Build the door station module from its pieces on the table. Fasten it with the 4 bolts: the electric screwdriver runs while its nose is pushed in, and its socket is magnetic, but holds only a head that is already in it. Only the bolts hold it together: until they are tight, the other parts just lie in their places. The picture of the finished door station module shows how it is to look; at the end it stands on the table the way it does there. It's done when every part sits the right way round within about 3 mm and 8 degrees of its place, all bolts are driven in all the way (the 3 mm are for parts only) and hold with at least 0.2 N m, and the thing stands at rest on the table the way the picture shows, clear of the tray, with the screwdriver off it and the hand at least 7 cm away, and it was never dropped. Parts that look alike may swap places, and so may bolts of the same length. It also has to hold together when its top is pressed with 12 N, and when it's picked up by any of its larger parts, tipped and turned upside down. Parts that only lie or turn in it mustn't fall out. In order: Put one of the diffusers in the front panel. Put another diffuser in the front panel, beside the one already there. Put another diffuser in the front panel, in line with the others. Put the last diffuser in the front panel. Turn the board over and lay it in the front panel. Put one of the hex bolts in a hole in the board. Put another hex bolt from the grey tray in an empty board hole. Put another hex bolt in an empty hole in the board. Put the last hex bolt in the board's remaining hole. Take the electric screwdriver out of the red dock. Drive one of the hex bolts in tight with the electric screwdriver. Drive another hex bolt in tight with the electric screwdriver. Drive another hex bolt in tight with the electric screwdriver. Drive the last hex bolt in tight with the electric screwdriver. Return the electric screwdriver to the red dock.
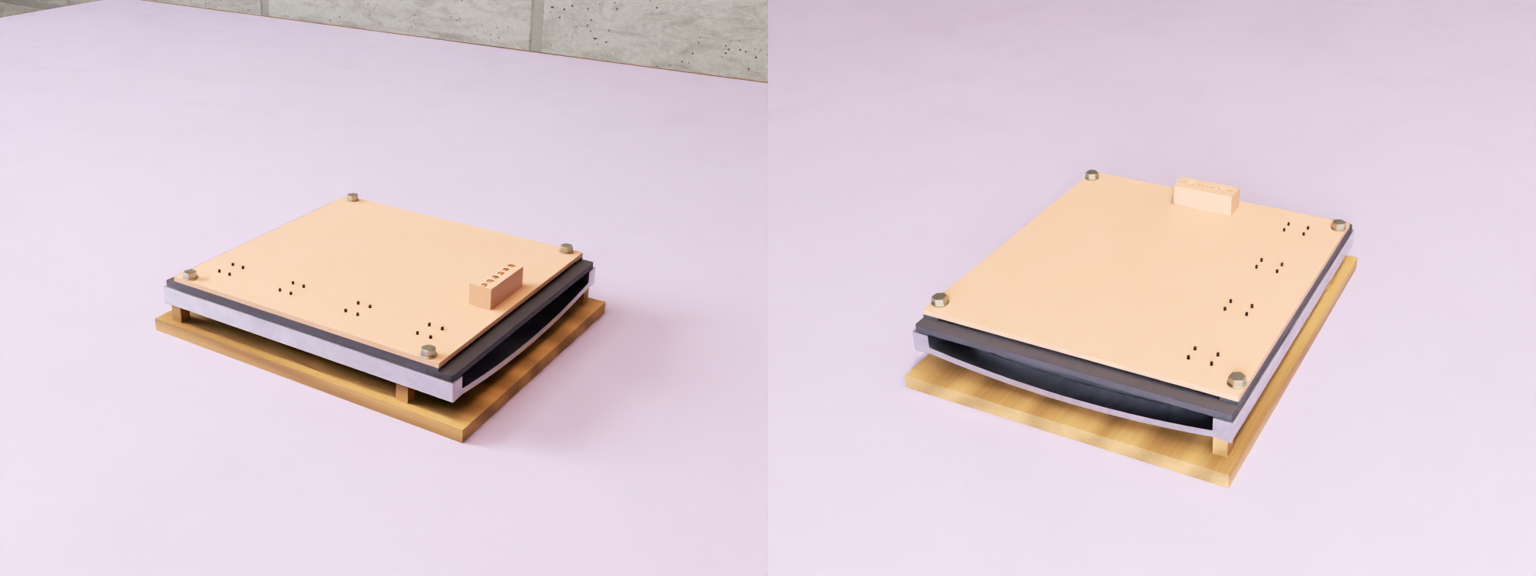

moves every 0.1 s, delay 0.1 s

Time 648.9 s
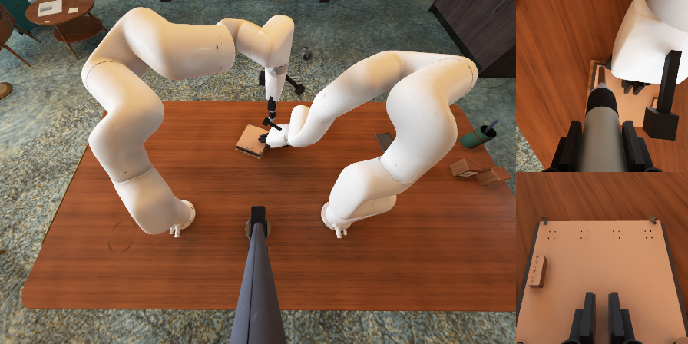C565 R509682381430564532541500591010e575558317 L519639393499600500472499404031e446561317

hold
hold
hold
hold
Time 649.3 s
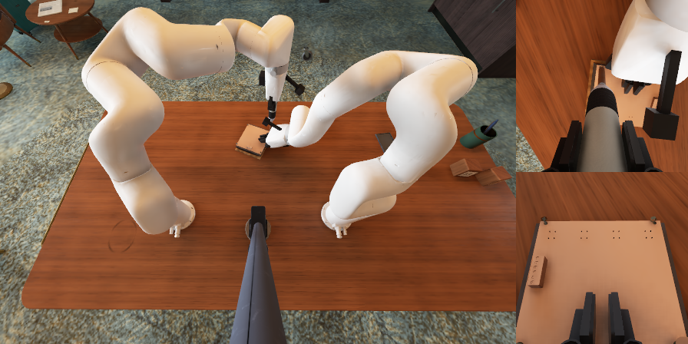C565 R509682381430564532541500591010e575558317 L519639393499600500472499404031e446561317

hold
hold
hold
hold
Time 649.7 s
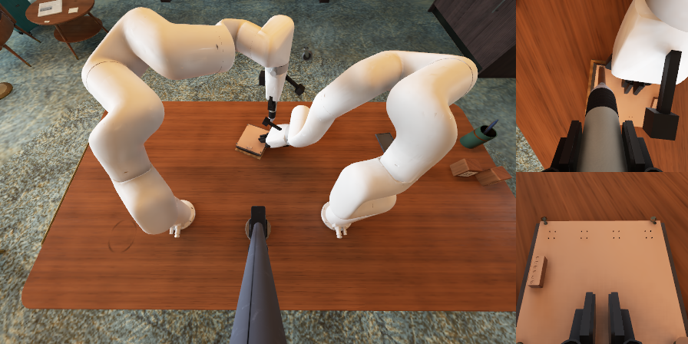C565 R509682381430564532541500591010e575558317 L519639393499600500472499404031e446561317

hold
hold
hold
hold
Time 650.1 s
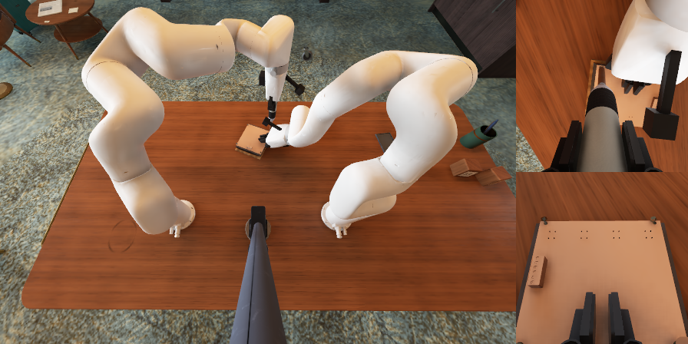C565 R509682381430564532541500591010e575558317 L519639393499600500472499404031e446561317

hold
hold
hold
hold
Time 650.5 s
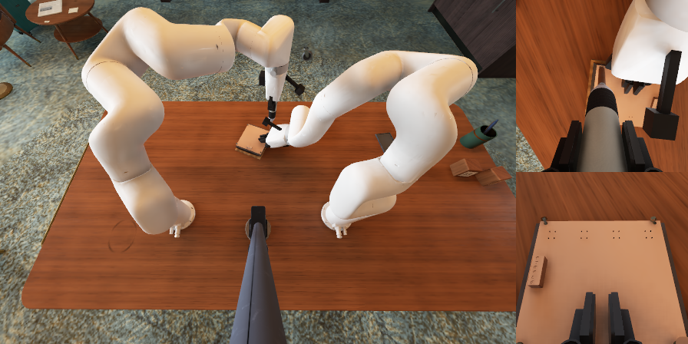C565 R509682381430564532541500591010e575558317 L519639393499600500472499404031e446561317

hold
hold
hold
hold
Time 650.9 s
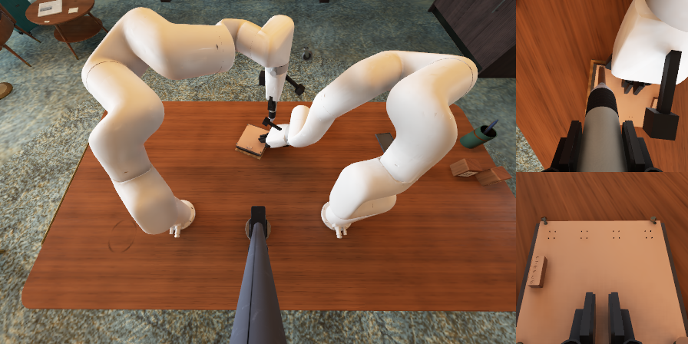C565 R509682381430564532541500591010e575558317 L519639393499600500472499404031e446561317

hold
hold
hold
hold
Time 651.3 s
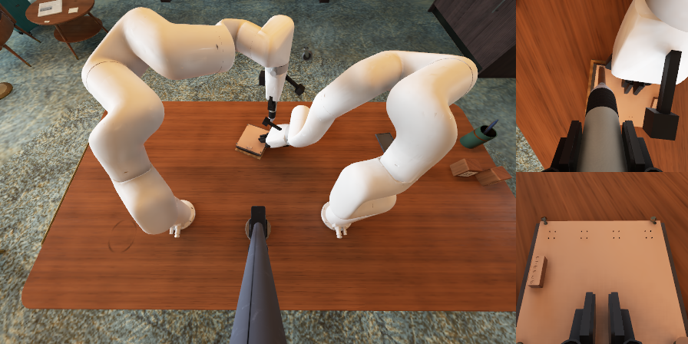C565 R509682381430564532541500591010e575558317 L519639393499600500472499404031e446561317

hold
hold
hold
hold
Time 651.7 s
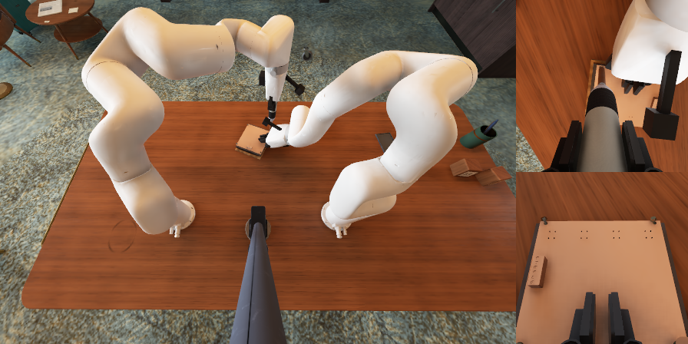C565 R509682381430564532541500591010e575558317 L519639393499600500472499404031e446561317

hold
hold
hold
hold
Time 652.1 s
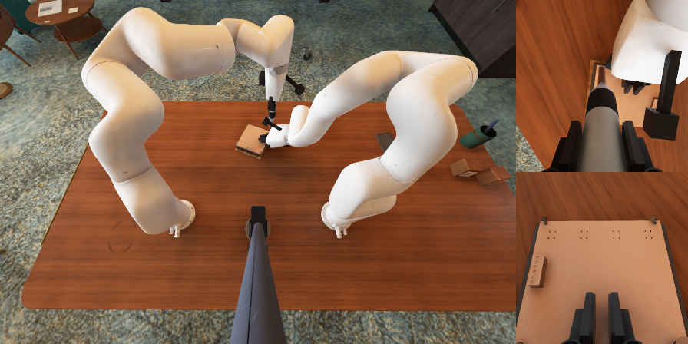C565 R509682381430564532541500591010e575558317 L519639393499600500472499404031e446561317

hold
hold
hold
hold
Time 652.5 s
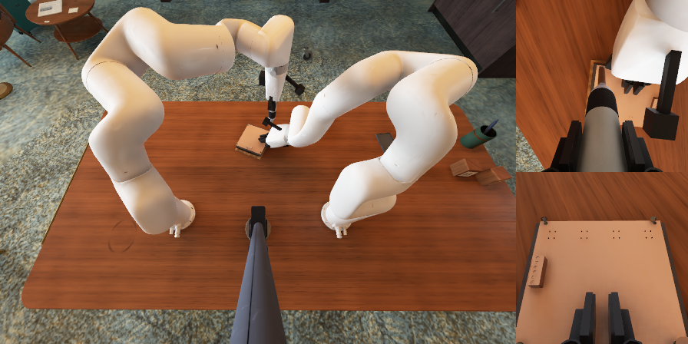C565 R509682381430564532541500591010e575558317 L519639393499600500472499404031e446561317

hold
hold
hold
hold
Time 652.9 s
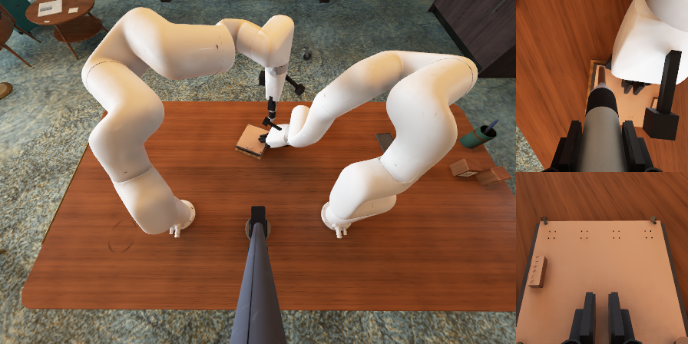C565 R509682381430564532541500591010e575558317 L519639393499600500472499404031e446561317

hold
hold
hold
hold
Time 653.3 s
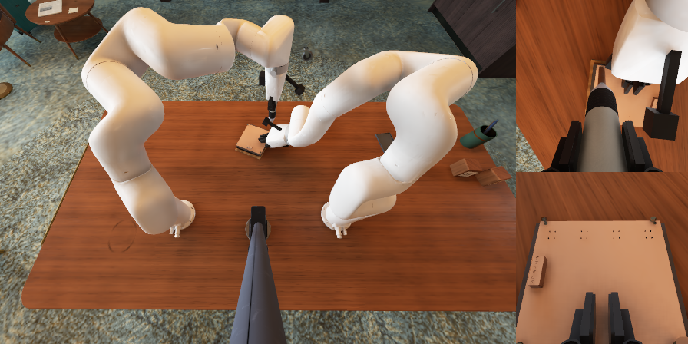C565 R509682381430564532541500591010e575558317 L519639393499600500472499404031e446561317

hold
hold
hold
hold
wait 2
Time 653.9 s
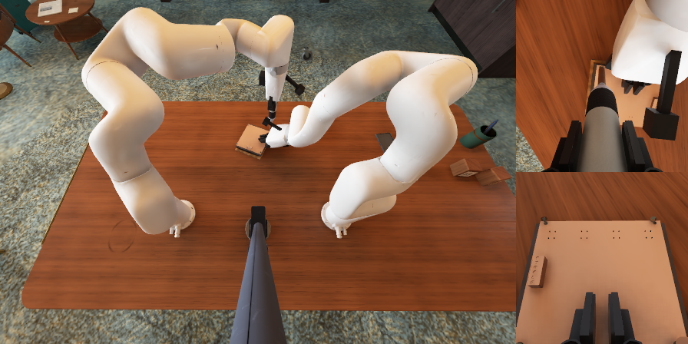C565 R509682381430564532541500591010e575558317 L519639393499600500472499404031e446561317

hold
hold
hold
hold
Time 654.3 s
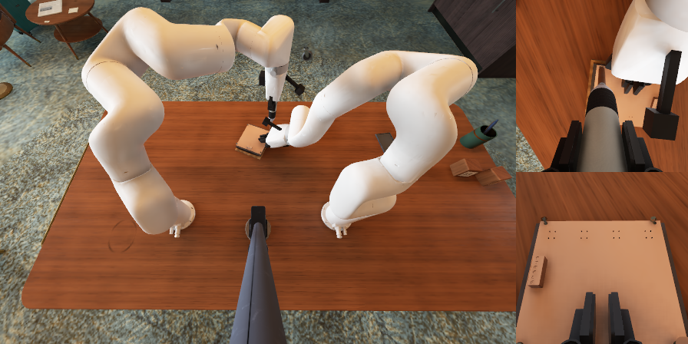C565 R509682381430564532541500591010e575558317 L519639393499600500472499404031e446561317

hold
hold
hold
hold
hold
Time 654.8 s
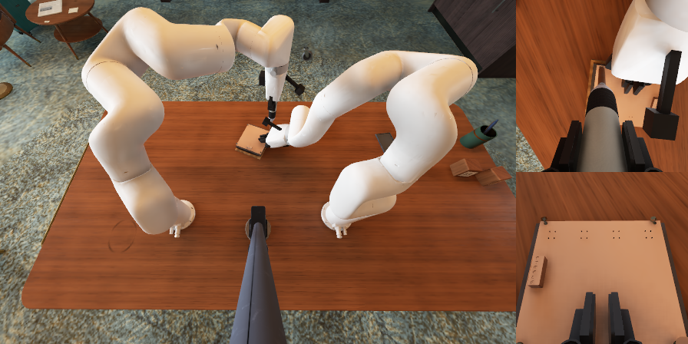C565 R509682381430564532541500591010e575558317 L519639393499600500472499404031e446561317

hold
hold
hold
L500495501
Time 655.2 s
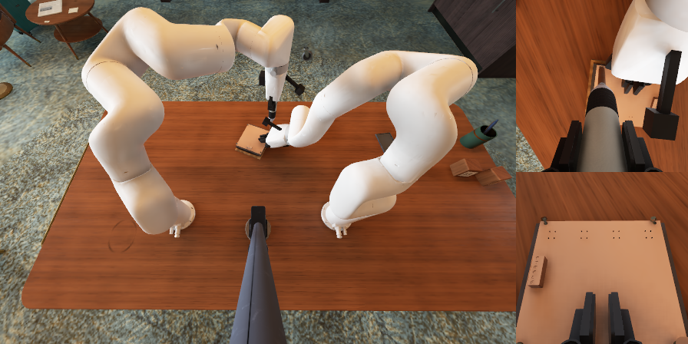C565 R509682381430564532541500591010e575558317 L519639393499600500472499404031e446561317

L501490501
L501485502
L501485501
L501490501
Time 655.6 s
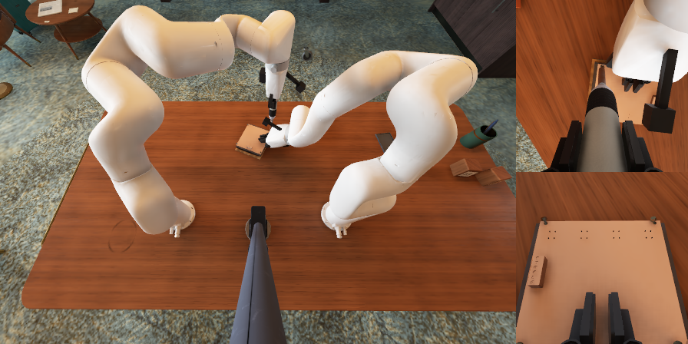C565 R509682381430564532541500591010e575558317 L519636393499600500472499404031e446561317

hold
hold
hold
hold
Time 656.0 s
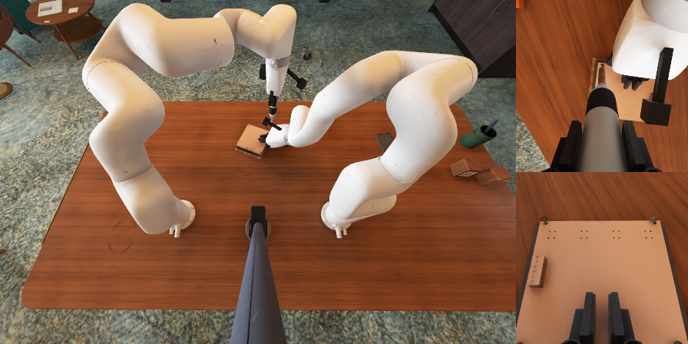C565 R509682381430564532541500591010e575558317 L519633394499600499472499404031e446561317

hold
hold
hold
hold
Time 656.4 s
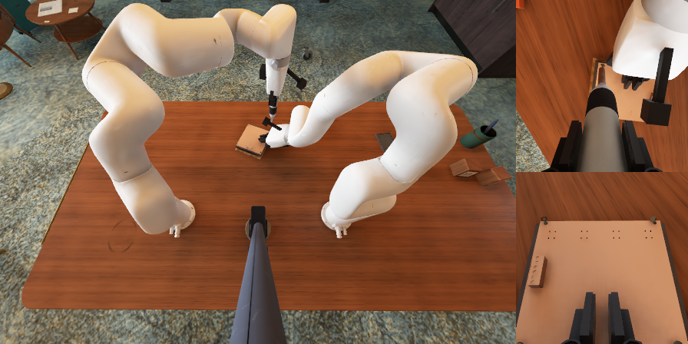C565 R509682381430564532541500591010e575558317 L519633394499600499472499404031e446561317

hold
hold
hold
hold
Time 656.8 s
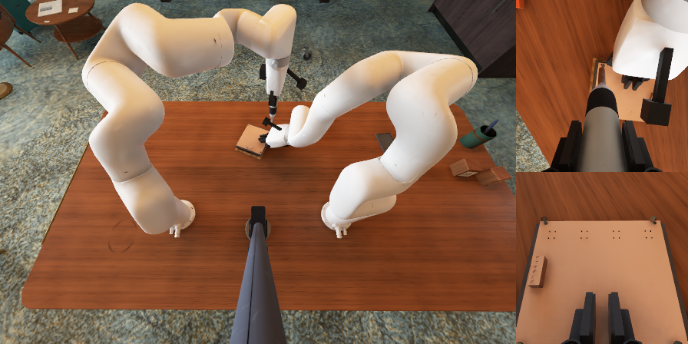C565 R509682381430564532541500591010e575558317 L519633394499600500472499404031e446561317

hold
hold
hold
hold
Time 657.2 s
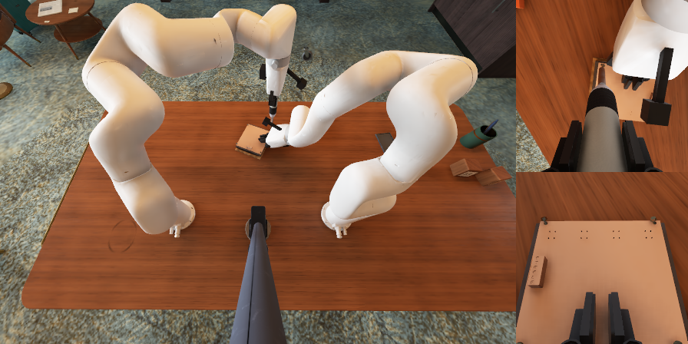C565 R509682381430564532541500591010e575558317 L519633394499600500472499404031e446561317

hold
hold
hold
hold
hold
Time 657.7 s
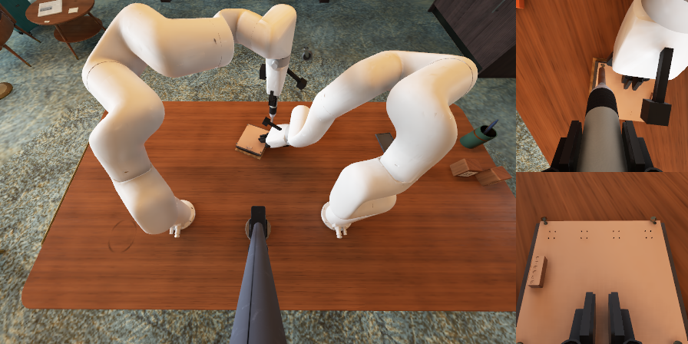C565 R509682381430564532541500591010e575558317 L519633394499600500472499404031e446561317

hold
hold
hold
hold
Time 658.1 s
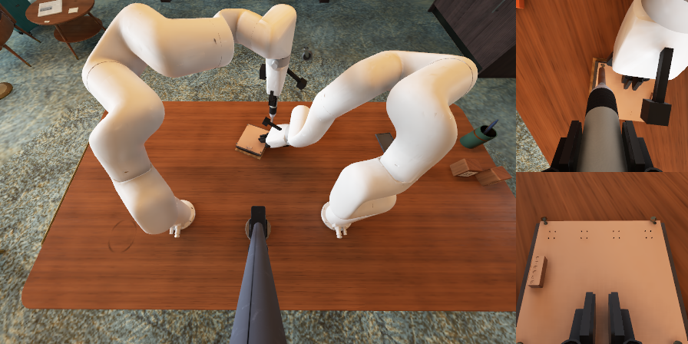C565 R509682381430564532541500591010e575558317 L519633394499600500472499404031e446561317

hold
hold
hold
hold
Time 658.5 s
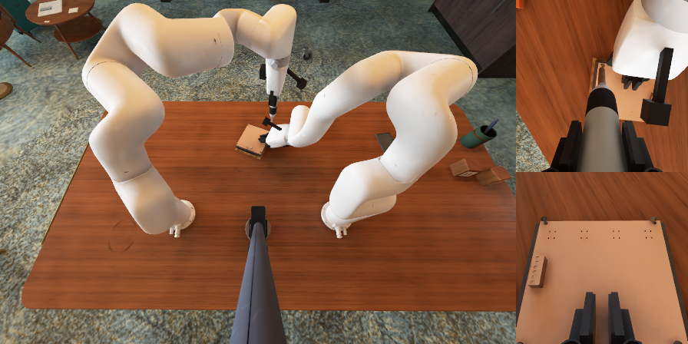C565 R509682381430564532541500591010e575558317 L519633394499600500472499404031e446561317

hold
hold
hold
hold
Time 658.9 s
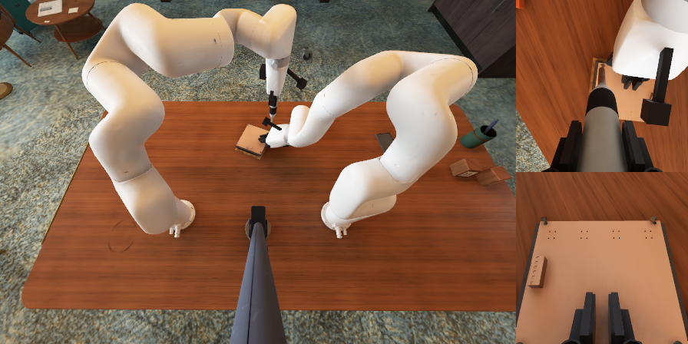C565 R509682381430564532541500591010e575558317 L519633394499600500472499404031e446561317

hold
hold
hold
hold
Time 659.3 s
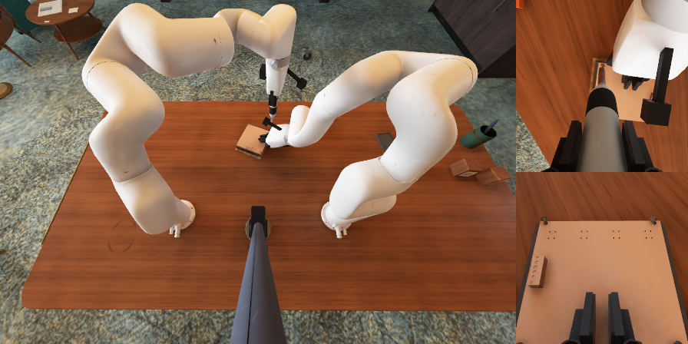C565 R509682381430564532541500591010e575558317 L519633394499600500472499404031e446561317

hold
hold
hold
hold
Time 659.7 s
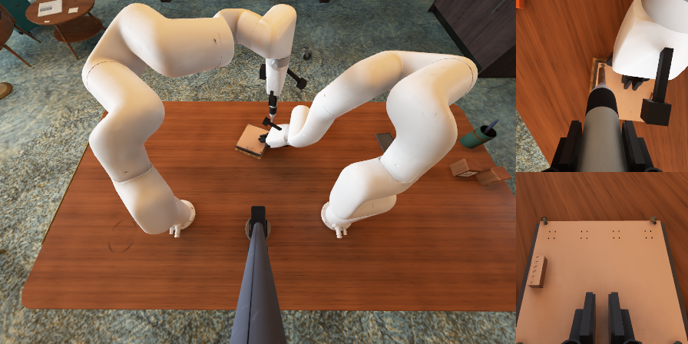C565 R509682381430564532541500591010e575558317 L519633394499600500472499404031e446561317

hold
hold
hold
hold
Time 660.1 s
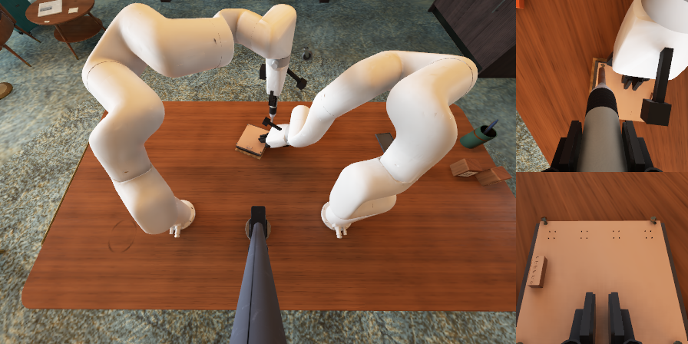C565 R509682381430564532541500591010e575558317 L519633394499600500472499404031e446561317

hold
hold
hold
hold
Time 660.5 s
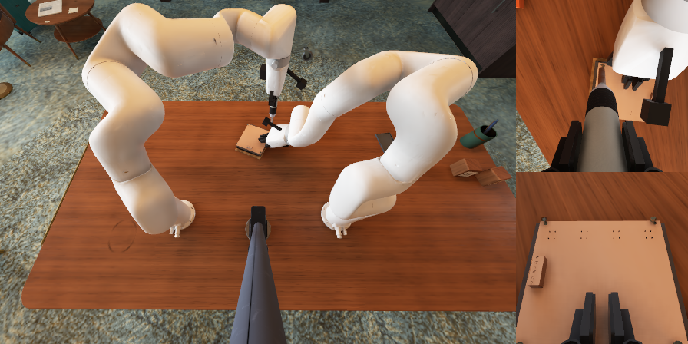C565 R509682381430564532541500591010e575558317 L519633394499600500472499404031e446561317

hold
hold
hold
hold
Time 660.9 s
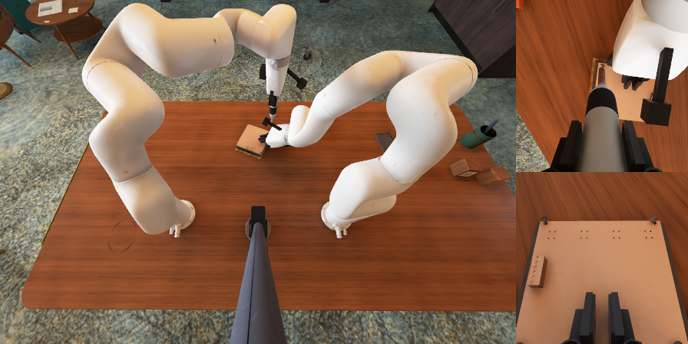C565 R509682381430564532541500591010e575558317 L519633394499600500472499404031e446561317

hold
hold
hold
hold
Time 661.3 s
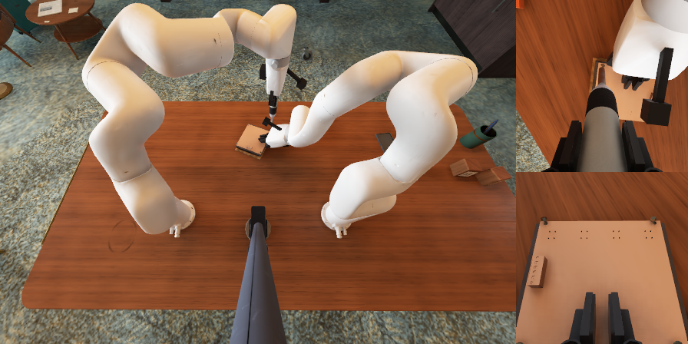C565 R509682381430564532541500591010e575558317 L519633394499600500472499404031e446561317

hold
hold
hold
hold
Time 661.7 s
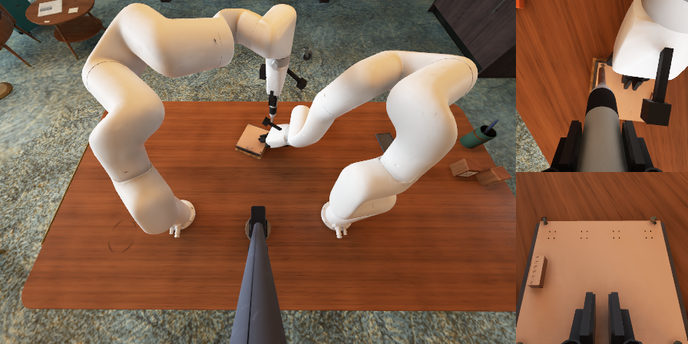C565 R509682381430564532541500591010e575558317 L519633394499600500472499404031e446561317

hold
hold
hold
hold
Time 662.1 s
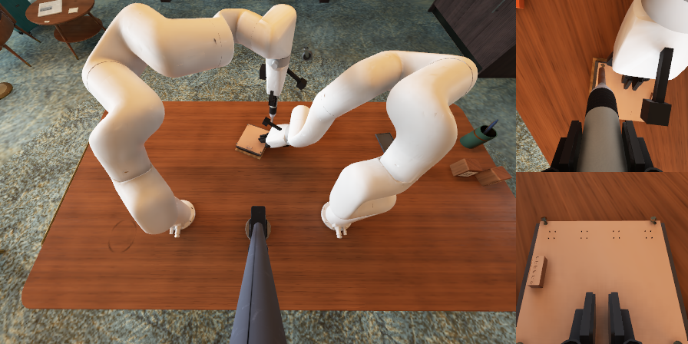C565 R509682381430564532541500591010e575558317 L519633394499600500472499404031e446561317

hold
hold
hold
hold
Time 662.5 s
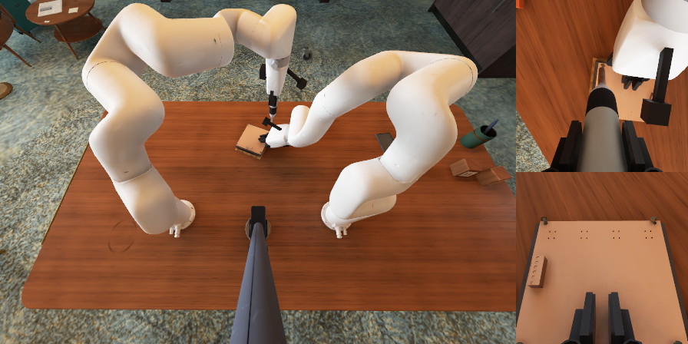C565 R509682381430564532541500591010e575558317 L519633394499600500472499404031e446561317

hold
hold
hold
hold
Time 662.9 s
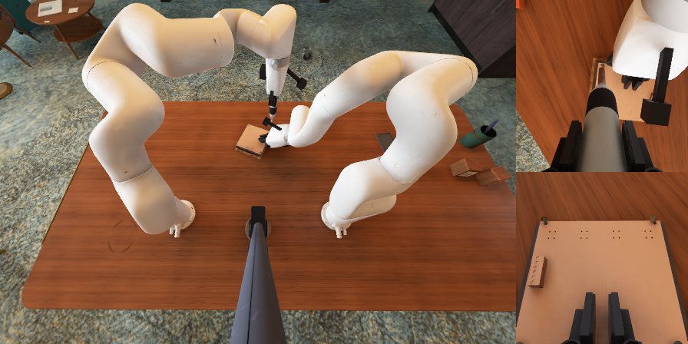C565 R509682381430564532541500591010e575558317 L519633394499600500472499404031e446561317

hold
hold
hold
hold
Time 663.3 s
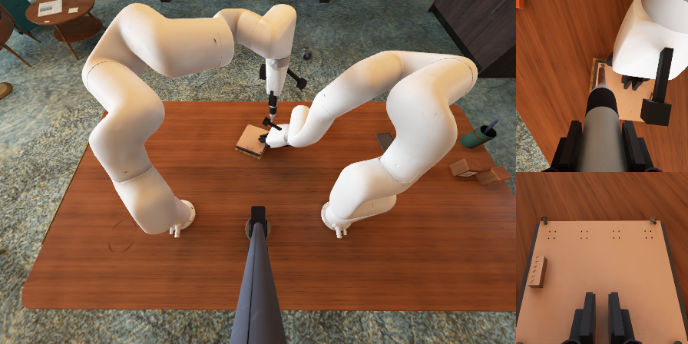C565 R509682381430564532541500591010e575558317 L519633394499600500472499404031e446561317

hold
hold
hold
hold
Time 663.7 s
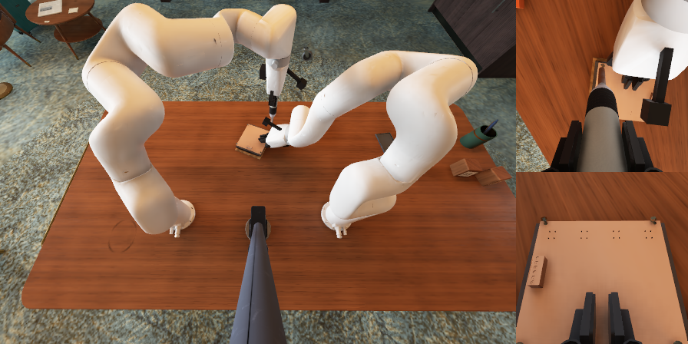C565 R509682381430564532541500591010e575558317 L519633394499600500472499404031e446561317

hold
hold
hold
hold
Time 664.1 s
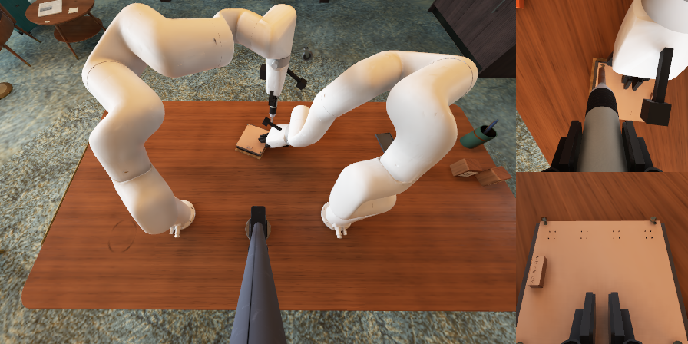C565 R509682381430564532541500591010e575558317 L519633394499600500472499404031e446561317

hold
hold
hold
hold
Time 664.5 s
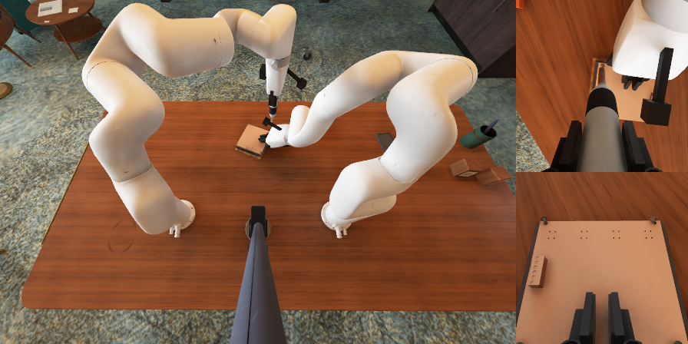C565 R509682381430564532541500591010e575558317 L519633394499600500472499404031e446561317

hold
hold
hold
hold
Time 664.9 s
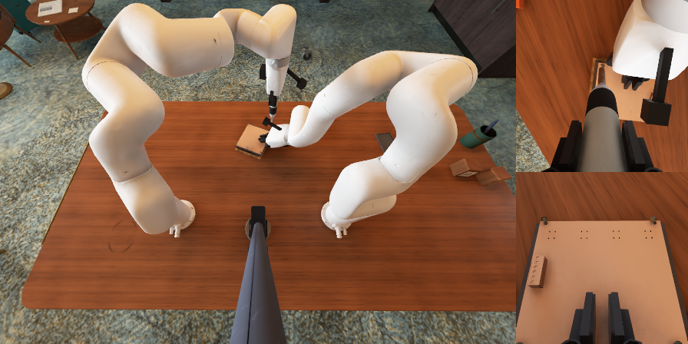C565 R509682381430564532541500591010e575558317 L519633394499600500472499404031e446561317

hold
hold
hold
hold
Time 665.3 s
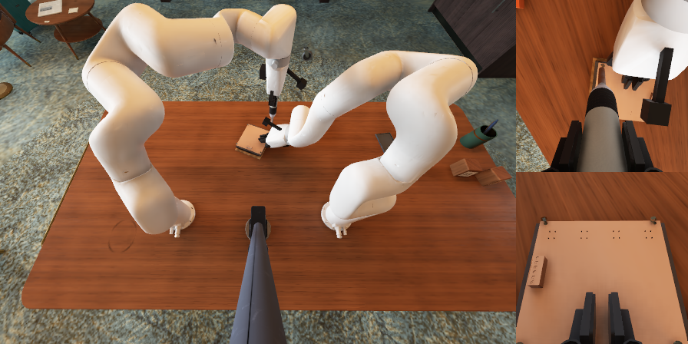C565 R509682381430564532541500591010e575558317 L519633394499600500472499404031e446561317

hold
hold
hold
hold
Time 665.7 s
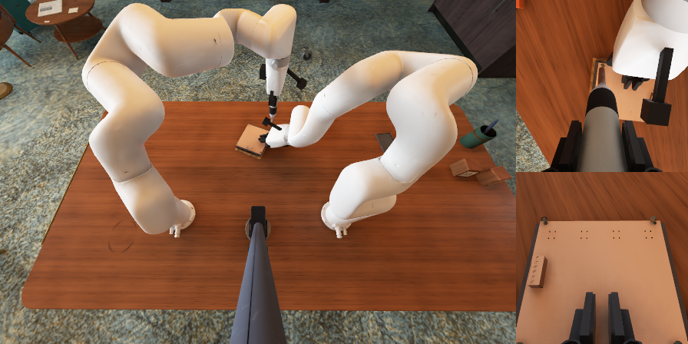C565 R509682381430564532541500591010e575558317 L519633394499600500472499404031e446561317

hold
hold
hold
hold
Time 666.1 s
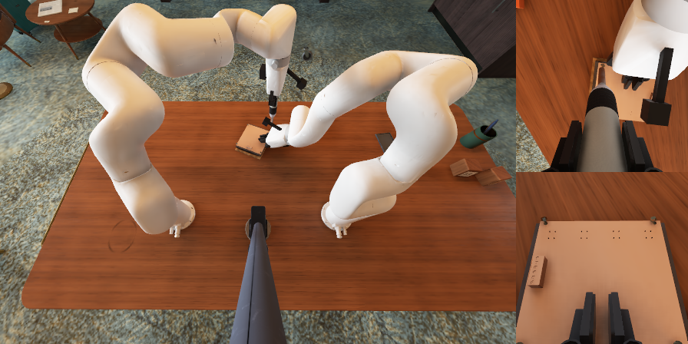C565 R509682381430564532541500591010e575558317 L519633394499600500472499404031e446561317

hold
hold
hold
hold
hold
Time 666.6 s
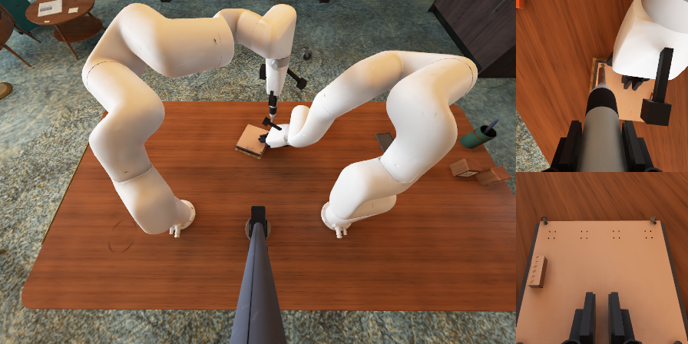C565 R509682381430564532541500591010e575558317 L519633394499600500472499404031e446561317

hold
hold
hold
hold
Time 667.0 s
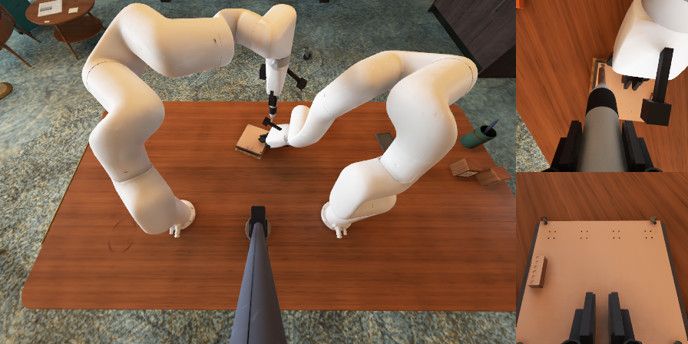C565 R509682381430564532541500591010e575558317 L519633394499600500472499404031e446561317

hold
hold
hold
hold
